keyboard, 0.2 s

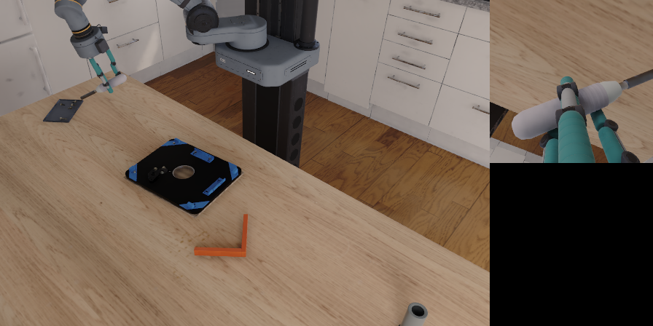R -470 756 1346, 22 97 11, -87 25 -43, 45. Base. Camera 1651, 0 64 77, 100 0 0

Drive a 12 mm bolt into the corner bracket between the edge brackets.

> a22 f29 w18 i2 j3 x14
